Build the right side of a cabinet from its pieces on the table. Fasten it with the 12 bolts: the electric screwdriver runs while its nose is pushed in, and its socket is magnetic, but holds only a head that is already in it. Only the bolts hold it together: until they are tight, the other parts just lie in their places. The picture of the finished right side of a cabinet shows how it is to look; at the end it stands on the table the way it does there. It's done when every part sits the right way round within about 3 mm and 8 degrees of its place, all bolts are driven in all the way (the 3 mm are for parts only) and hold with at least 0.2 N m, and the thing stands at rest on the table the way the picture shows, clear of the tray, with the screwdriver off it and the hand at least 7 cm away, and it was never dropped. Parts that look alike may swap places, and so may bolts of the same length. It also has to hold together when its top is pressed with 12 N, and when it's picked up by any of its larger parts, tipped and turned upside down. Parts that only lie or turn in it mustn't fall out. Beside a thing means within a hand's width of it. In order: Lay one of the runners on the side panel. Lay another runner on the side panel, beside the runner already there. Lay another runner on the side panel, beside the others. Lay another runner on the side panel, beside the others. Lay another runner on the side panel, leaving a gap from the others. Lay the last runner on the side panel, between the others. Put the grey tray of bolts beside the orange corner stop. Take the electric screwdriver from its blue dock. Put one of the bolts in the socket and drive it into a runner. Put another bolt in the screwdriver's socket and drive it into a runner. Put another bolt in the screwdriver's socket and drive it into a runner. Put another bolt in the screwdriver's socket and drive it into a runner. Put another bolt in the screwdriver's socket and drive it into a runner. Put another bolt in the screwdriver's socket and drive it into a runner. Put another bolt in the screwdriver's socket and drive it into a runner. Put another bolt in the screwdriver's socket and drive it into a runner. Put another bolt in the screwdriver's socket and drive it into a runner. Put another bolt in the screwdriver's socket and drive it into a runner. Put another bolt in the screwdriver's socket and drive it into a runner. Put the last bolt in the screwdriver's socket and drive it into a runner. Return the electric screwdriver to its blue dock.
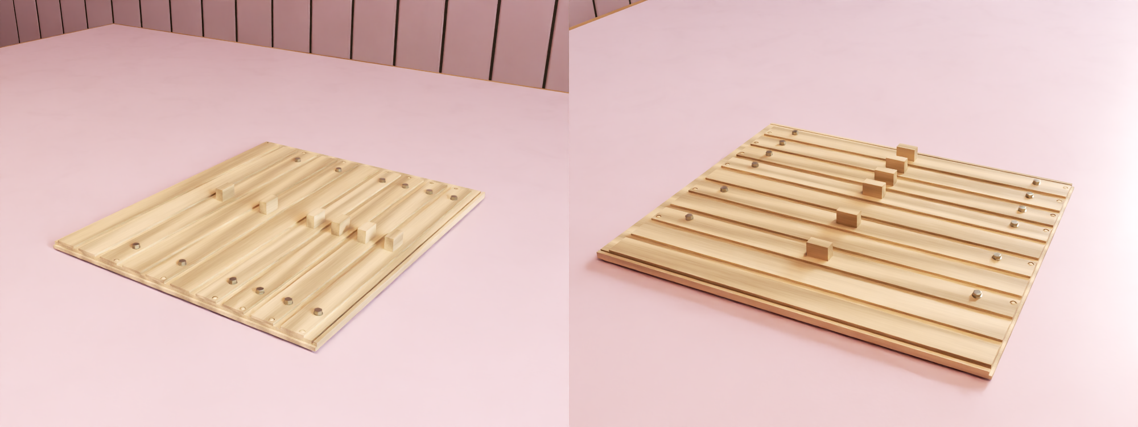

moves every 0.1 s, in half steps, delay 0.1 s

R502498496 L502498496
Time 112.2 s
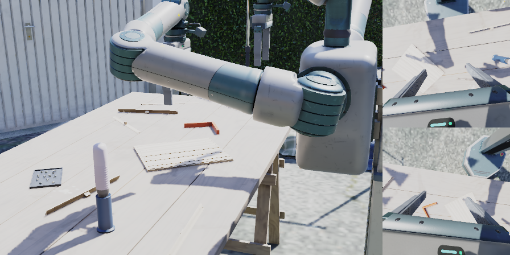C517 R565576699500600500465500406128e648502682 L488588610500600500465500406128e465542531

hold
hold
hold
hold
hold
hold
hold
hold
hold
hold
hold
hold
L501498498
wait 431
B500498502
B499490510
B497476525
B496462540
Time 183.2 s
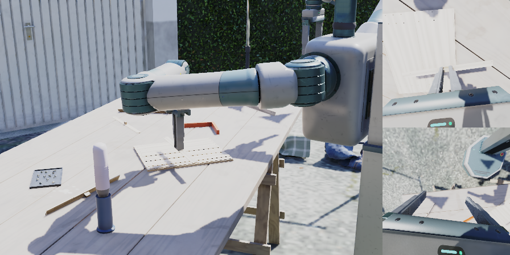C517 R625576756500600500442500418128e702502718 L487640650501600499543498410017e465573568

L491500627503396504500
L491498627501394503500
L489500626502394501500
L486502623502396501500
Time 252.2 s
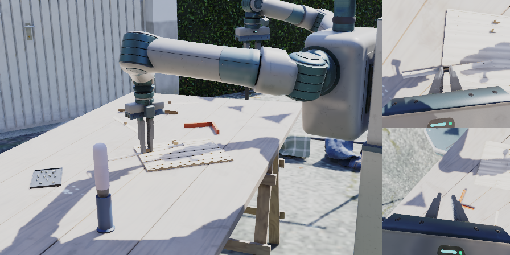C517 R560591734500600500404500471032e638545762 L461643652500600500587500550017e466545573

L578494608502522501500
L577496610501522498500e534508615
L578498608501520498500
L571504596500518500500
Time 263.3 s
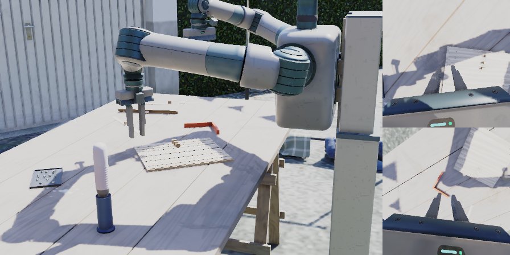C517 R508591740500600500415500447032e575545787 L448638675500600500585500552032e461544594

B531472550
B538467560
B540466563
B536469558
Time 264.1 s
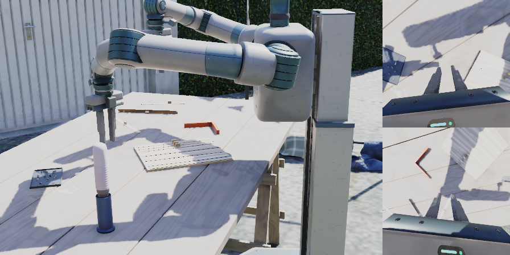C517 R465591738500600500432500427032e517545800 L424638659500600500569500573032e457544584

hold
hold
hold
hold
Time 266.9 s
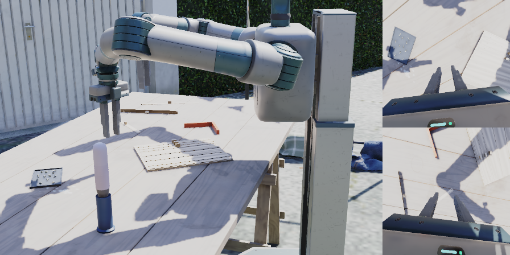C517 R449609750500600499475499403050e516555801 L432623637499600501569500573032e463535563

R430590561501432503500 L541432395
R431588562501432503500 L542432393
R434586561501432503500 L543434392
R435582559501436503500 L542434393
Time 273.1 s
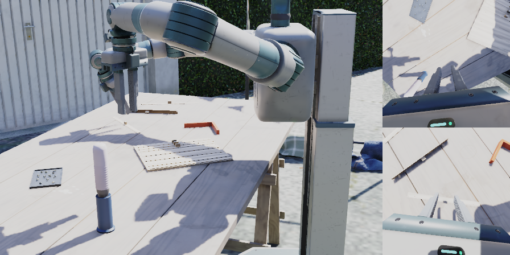C517 R427640773537591520549500413050e486567772 L453590585500600501569500573032e500525513

R503500499
hold
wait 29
R502504501
R502514501
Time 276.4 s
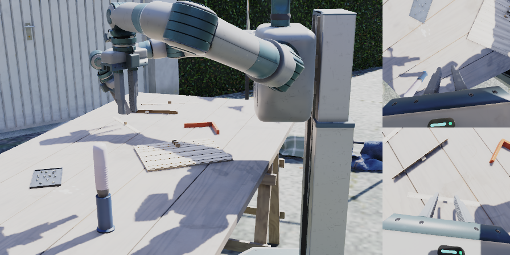C517 R427641773537591520549500413050e486567772 L453590585500600501569500573032e500525513

R500530500
R500542500500500500486
R500548500
R500544500
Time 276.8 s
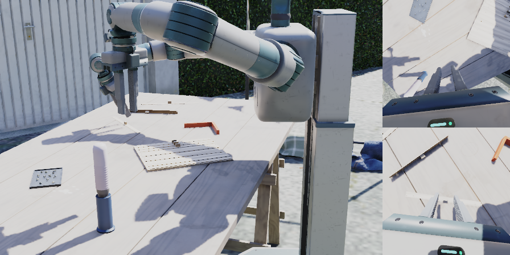C517 R426645773537591520549500413036e485570771 L453590585500600501569500573032e500525513

R503534499
R503522499
R503512499
hold
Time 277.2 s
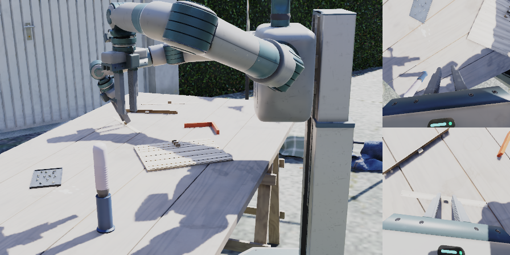C517 R426652773537591520549500413036e485574770 L453590585500600501569500573032e500525513

hold
R503498499500500500464
hold
hold
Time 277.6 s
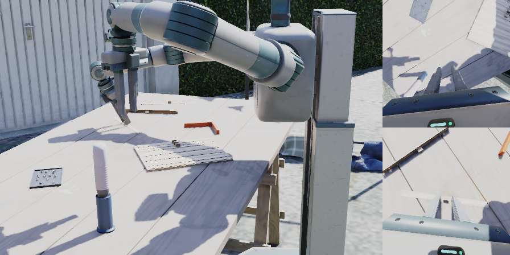C517 R426652773537591520549500413025e485574770 L453590585500600501569500573032e500525513

hold
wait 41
R502494501
R502486501
R505474498501502503500
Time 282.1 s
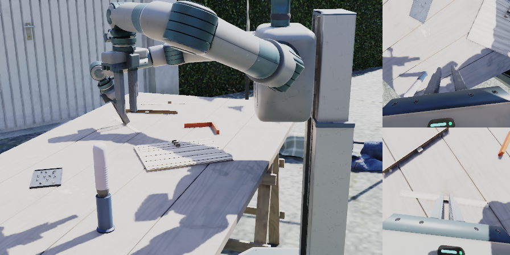C517 R426652773537591520549500413017e485574770 L453590585500600501569500573032e500525513

R510460489501506503500
R520454474500514504500
R537458449498528508500
R553470424499542511500e535488546
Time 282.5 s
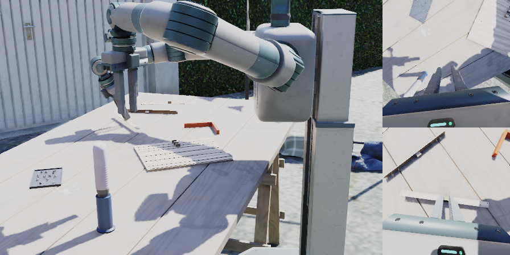C517 R428646771536591519545501411017e486571772 L453590585500600501569500573032e500525513

R569482402498552513500
R577490389498560513500
R580494383496564512500
R579494385496566509500
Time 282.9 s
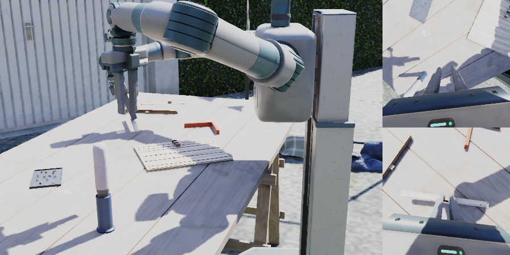C517 R439643755532594510517504402017e493570782 L453590585500600501569500573032e500525513

R577494384494566508500e535510533
R576494384495566506500
R574496383494566504500
R573496380492566503500
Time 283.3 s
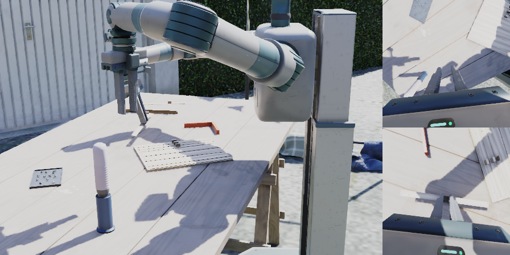C517 R451642736528596497479502402017e500571789 L453590585500600501569500573032e499525513

R574496378491566500500
R575494376491564500500
R577494377490564497500e507512504
R576492379489564495500
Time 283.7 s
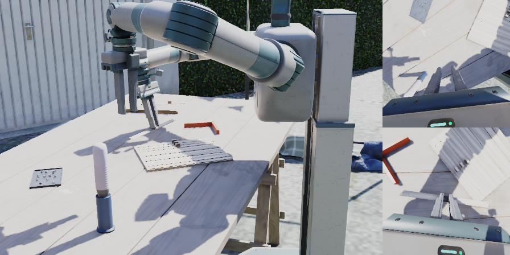C517 R464642716522596483444499417017e504574791 L453590585500600501569500573032e499525513

R575490381488566492500
R575492381488564492500
R574492383487564489500
R570496390487558489500
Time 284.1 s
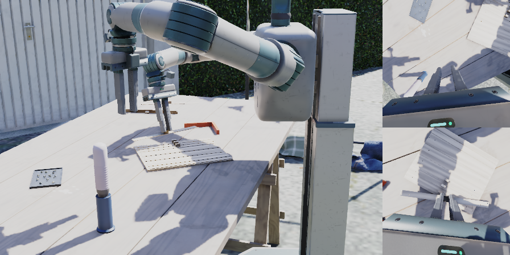C517 R476641696517594471418497443017e504576791 L453590585500600501569500573032e499524513

R561504408487550489500
R546514429488538492500
R528524456492524494500
R514526476
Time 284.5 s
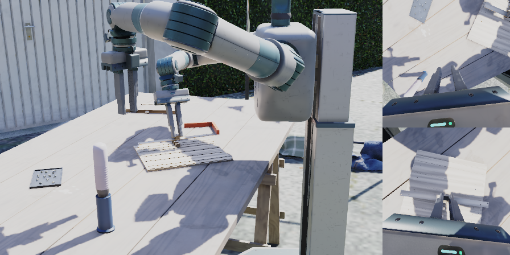C517 R486642681512591461405500469017e502581789 L453590585500600501569500573032e499524513

R504522491498506499500
R502516496
hold
R504504500
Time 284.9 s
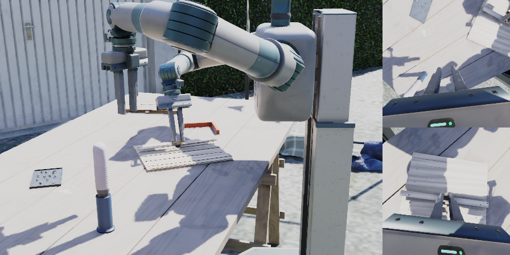C517 R487646679512591460404500472017e502584788 L453590585500600501569500573032e499524513

hold
R502500501
hold
hold
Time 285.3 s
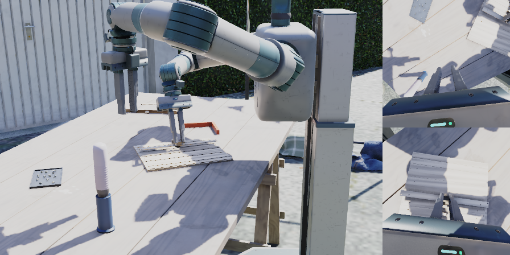C517 R487646679512591460404500472017e502585788 L453590585500600501569500573032e499524513

R502498501
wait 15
R503502499
R503506499
R505512498500498500500
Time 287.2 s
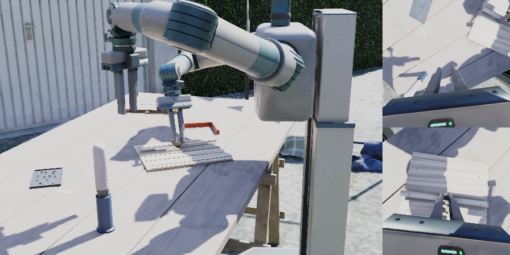C517 R487646679512591460404500472017e503585788 L453590585500600501569500573032e499524513

R504514500
R504514500e496502498
R503514499
R503510499
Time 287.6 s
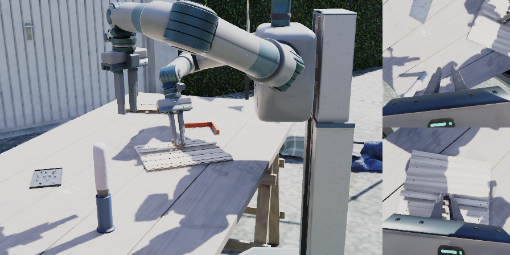C517 R487649679512591460404500471017e503586787 L453590585500600501569500573032e499525513

R503508499
R502506501
hold
hold
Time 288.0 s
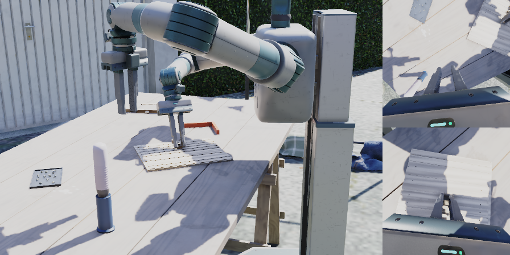C517 R487650679512591460404500471017e502586787 L453590585500600501569500573032e500525513

R502502501
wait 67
R502502501500500500515
hold
hold
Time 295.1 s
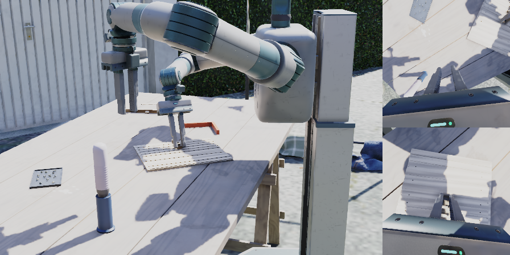C517 R487651679512591460404500471031e503587788 L453590585500600501569500573032e499525513

hold
R503496499
R503488499
R502476501
R497462510502502501500
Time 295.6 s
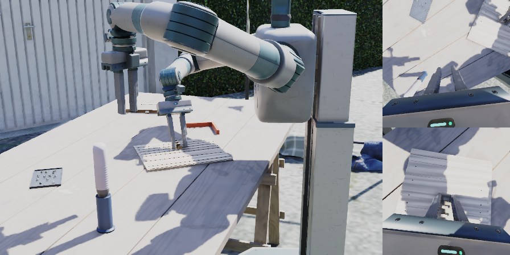C517 R488650679512591459404500471032e502586787 L453590585500600501569500573032e499525513

R492454525503502499518
R482456554504504500500
R477466582507508499500
R472480611512510499500
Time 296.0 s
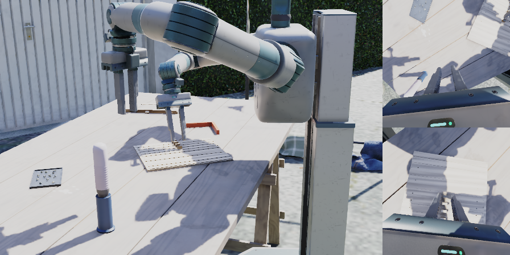C517 R486644682512591461404501473032e504582790 L453590585500600501569500573032e499525513

R469490625513512497500
R467496633514512498500
R465496634514512498500e566468546
R465496632513512500500
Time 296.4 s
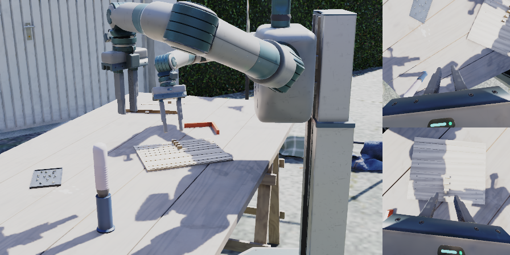C517 R480641702510593466402503479050e515577799 L453590585500600501569500573032e500525513

R465494632513514500500
R465496632513514500500 L503500499
R465494632513514500500
R465494632515512501500
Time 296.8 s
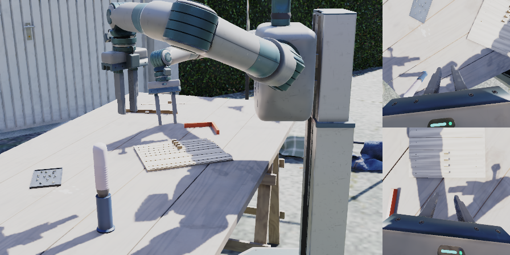C517 R474641724508596472401505487050e526572806 L453590585500600501569500573032e499524513

R465494632515512501500
R467494633515514501500
R466496635513514500500
R466498637513514500500e522486509
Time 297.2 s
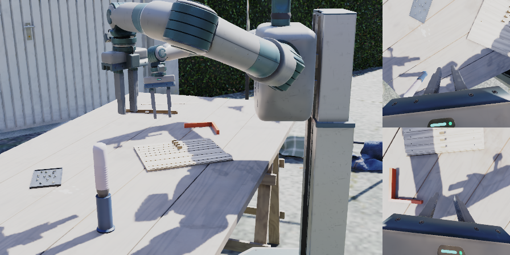C517 R468640747506597479400505495050e533570810 L453590585500600501569500573032e499524513

R464498636514514503500 Le496502503
R461498632514514503500e507488504
R460498630514514503500
R459496632514514503500
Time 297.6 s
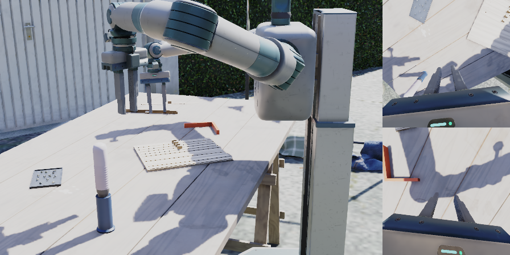C517 R461640770504599485400505503050e537568811 L453591585500600501569500573032e499524513

R461496632514514503500
R463496633514514503500
R464494632514512503500
R465494628514512503500
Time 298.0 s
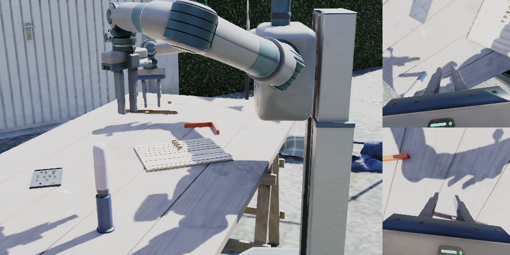C517 R454640792503600492401504512050e536567811 L453590585500600501569500573032e499524513

R468496618513512504500e471494490
R474502592512510504500
R481506564
R488508532505504503500
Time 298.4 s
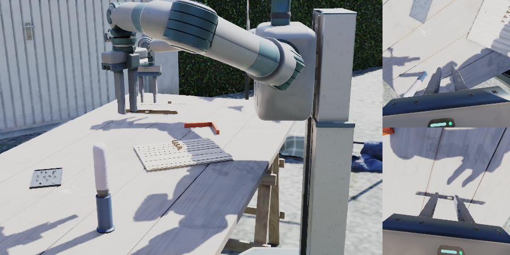C517 R448640813501600498402501519050e533567810 L453590585500600501569500573032e499524513

R494508513
R497508501
R501504498502500501500
hold
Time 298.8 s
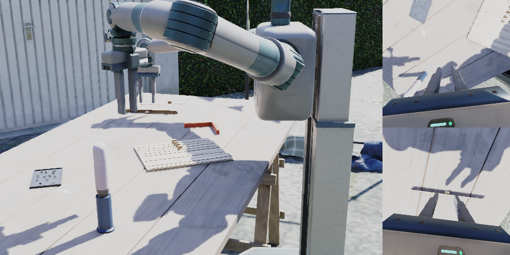C517 R447641817500600500402500521050e532567809 L453590585500600501569500573032e499524513

hold
hold
hold
hold
R501498498
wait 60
R500502496
R501508489
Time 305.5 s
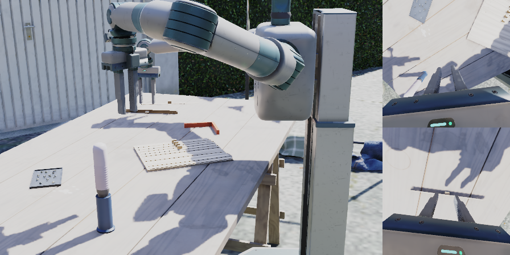C517 R447642817500600500402500521050e531568809 L453590585500600501569500573032e499524513

R496520480500498500500
R495530470
R493538470
R494538477
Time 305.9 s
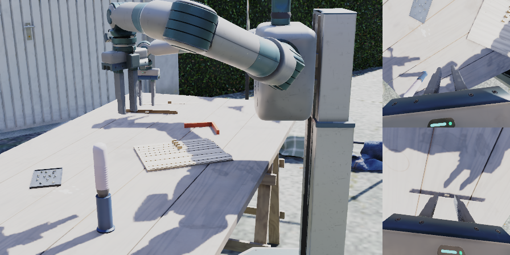C517 R446645814500600500402500520050e531569809 L453590585500600501569500573032e499524513

R496534489
R502526501
R504516511
R506508519
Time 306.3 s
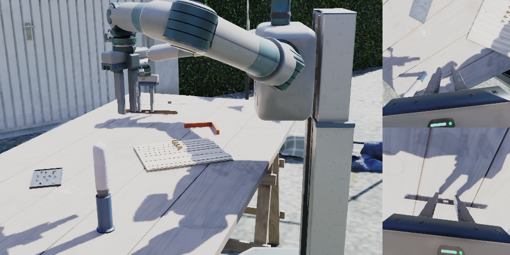C517 R445651812500600500402500520050e529571808 L453590585500600501569500573032e499524513

R507502521
R506498523
R506496523
R506496523
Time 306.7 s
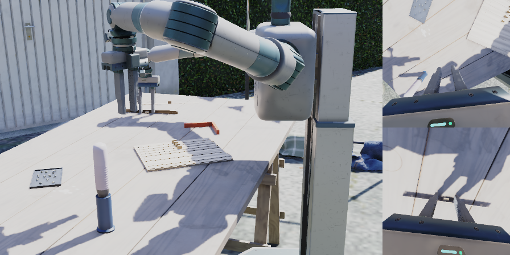C517 R446653815500600500402500520050e530572808 L453590585500600501569500573032e499524513

R506496523
R506496523
R506496519
R506498514
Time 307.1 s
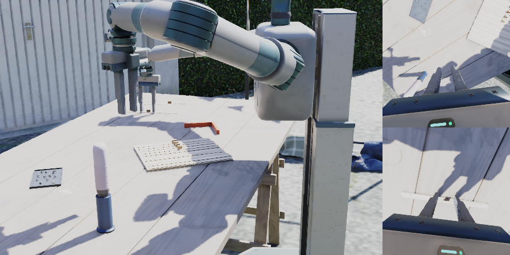C517 R446653820500600500402500520050e530572808 L453590585500600501569500573032e499524513

hold
R503498504
hold
hold
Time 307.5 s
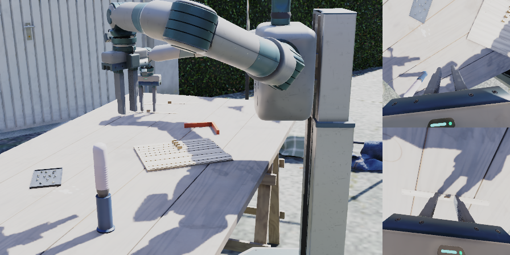C517 R447653822500600500402500520050e530572808 L453590585500600501569500573032e499524513

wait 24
R501496498500498500480
R501498498
hold
R501502503
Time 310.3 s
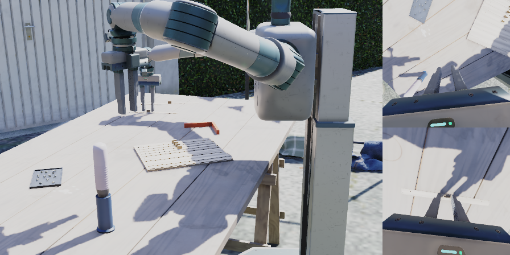C517 R447653822500600500402500519030e530572808 L453590585500600501569500573032e499524513

R502504505
R502504505
R503502504500502500500
R501500503
